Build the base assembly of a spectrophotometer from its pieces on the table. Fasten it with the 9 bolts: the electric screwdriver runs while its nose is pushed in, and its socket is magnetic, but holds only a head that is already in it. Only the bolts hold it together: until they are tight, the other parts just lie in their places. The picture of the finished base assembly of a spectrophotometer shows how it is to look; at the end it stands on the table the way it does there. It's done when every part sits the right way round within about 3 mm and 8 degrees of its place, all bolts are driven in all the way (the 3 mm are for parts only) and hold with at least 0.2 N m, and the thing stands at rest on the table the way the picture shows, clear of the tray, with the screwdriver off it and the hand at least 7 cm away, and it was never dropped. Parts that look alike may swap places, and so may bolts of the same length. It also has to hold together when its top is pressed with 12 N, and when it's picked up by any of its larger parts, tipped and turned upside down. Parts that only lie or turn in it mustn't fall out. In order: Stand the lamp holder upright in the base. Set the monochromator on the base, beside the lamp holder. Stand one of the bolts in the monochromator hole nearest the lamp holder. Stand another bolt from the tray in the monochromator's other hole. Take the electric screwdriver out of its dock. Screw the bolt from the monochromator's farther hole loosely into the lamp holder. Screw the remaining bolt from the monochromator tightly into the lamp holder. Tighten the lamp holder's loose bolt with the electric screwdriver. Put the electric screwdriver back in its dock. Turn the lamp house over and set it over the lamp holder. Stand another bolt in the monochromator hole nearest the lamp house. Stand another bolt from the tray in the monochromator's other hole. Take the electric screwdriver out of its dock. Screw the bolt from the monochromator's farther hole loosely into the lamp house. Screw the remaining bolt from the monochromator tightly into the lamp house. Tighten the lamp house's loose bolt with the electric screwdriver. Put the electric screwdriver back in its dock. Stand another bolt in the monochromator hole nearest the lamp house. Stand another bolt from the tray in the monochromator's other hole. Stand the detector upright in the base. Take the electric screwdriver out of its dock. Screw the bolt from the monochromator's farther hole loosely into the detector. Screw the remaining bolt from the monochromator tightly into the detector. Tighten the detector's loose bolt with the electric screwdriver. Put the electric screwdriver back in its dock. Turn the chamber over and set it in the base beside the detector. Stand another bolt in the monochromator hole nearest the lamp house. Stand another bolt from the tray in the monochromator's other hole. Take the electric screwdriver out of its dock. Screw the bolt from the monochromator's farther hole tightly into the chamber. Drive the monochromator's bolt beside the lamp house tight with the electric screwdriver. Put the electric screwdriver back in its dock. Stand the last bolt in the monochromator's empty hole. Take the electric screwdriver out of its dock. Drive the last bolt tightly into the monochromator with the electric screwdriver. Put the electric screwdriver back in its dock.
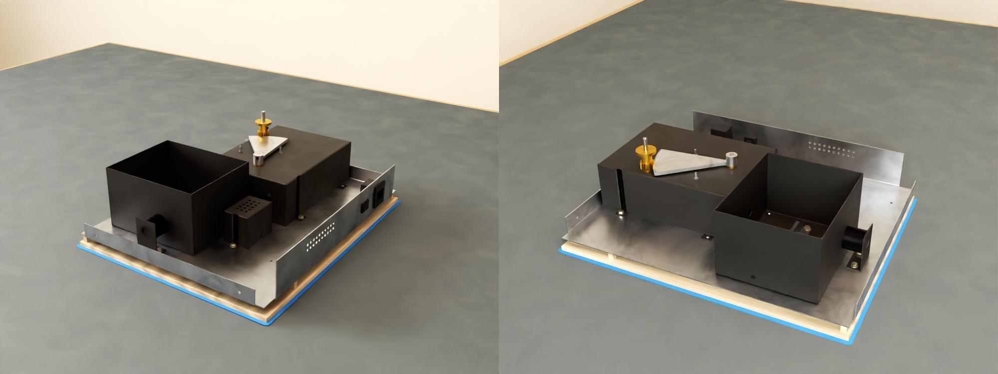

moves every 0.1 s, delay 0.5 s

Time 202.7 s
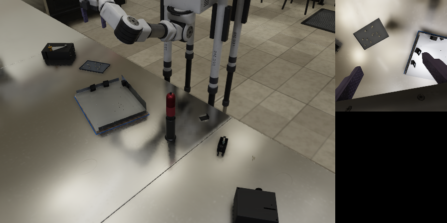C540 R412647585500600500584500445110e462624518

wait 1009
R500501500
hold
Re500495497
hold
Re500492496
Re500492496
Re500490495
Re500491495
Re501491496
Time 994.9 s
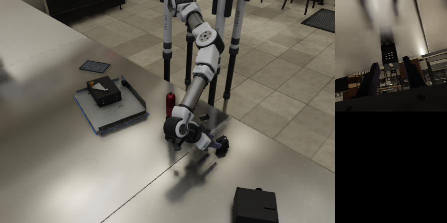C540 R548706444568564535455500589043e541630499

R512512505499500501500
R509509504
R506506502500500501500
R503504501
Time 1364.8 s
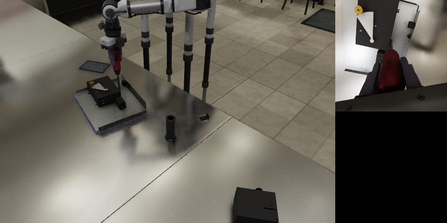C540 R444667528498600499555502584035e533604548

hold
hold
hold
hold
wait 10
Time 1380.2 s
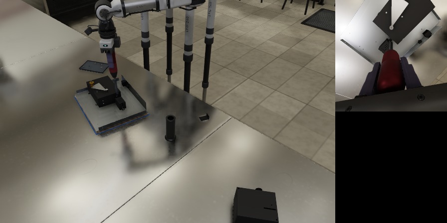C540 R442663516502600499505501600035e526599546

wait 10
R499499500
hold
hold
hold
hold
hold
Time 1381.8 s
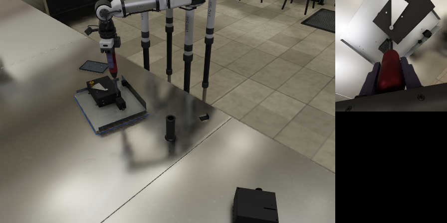C540 R442663516502600499505501600035e527599546

hold
hold
hold
hold
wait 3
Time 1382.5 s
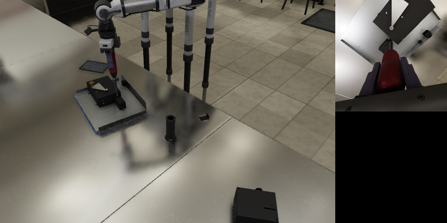C540 R441663516502600499505501600035e526599545

R500500500
R500502500
R500504501e501507501
R500506501
R501507500e501510501
R500508500
R500510500e500512500
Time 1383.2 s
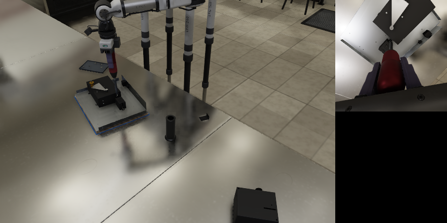C540 R441663516502600499505501600035e526599545

R500509500
R500510500e501512501
R500508500
R500507500
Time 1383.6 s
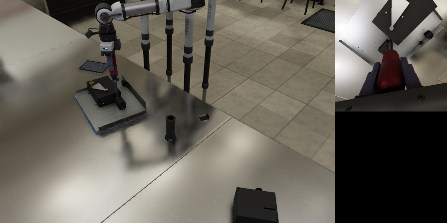C540 R442667517502600499505501600035e526602546

R500505500e501507501
R500504501
R500501500
R500499500
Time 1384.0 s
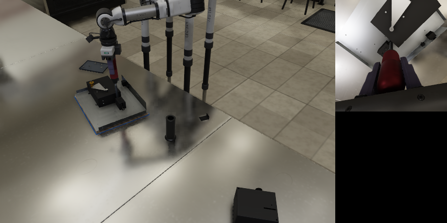C540 R442672517501600499505501600035e526607545

R500500500
hold
hold
hold
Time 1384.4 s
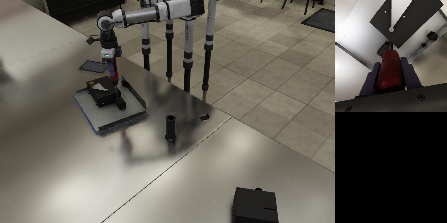C540 R441674517502600499505501600035e526610546

hold
hold
hold
hold
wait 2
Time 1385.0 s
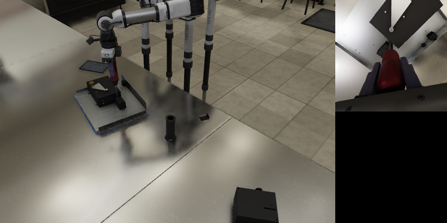C540 R441673517502600499505501600035e526610546

hold
hold
hold
hold
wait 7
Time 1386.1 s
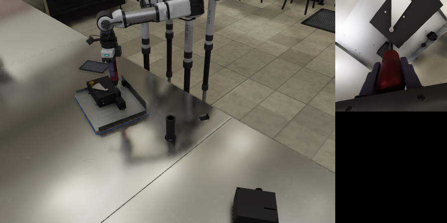C540 R441673517502600499505501600035e526610546

hold
hold
hold
hold
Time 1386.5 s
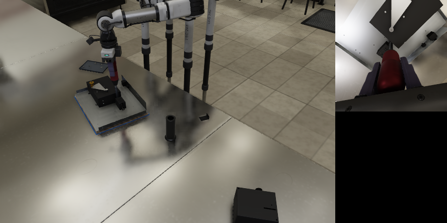C540 R441673517502600499505501600035e526610546

hold
hold
hold
hold
hold
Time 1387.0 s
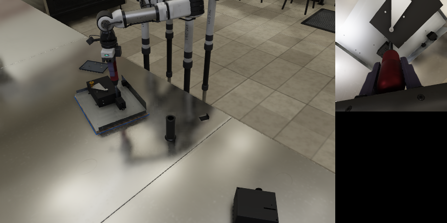C540 R441673517502600499505501600035e526610546

R500498500
R500496500
R500495500e500494499
hold
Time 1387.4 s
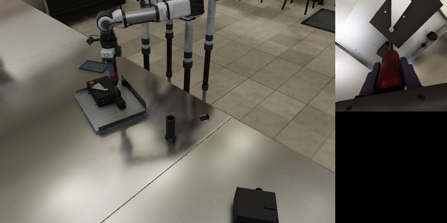C540 R441673517502600499505501600035e526610546

hold
hold
hold
hold
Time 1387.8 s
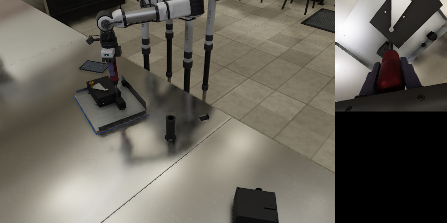C540 R441673517502600499505501600035e526610546

hold
hold
hold
R500499500
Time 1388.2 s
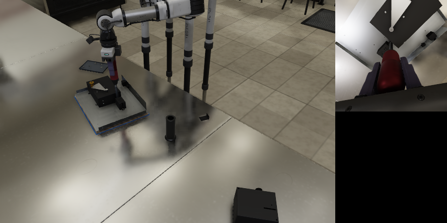C540 R441673517502600499505501600035e526608545

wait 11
R501499500
R502499499499500501500
R502499499
hold
hold
R500499500
hold
hold
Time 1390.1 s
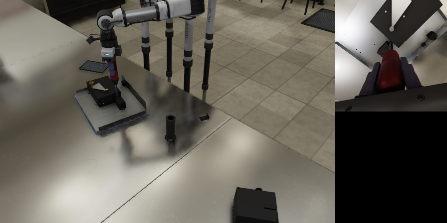C540 R442673516501600499505501600035e527608546

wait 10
R500502500
R500504500
R500505500e500507501
R500505500
hold
R500499500
hold
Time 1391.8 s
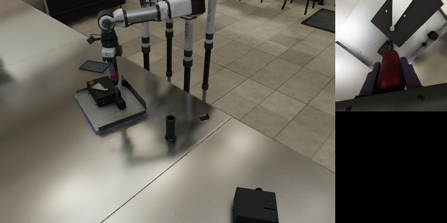C540 R442673516501600498505502600035e527609546

hold
hold
hold
hold
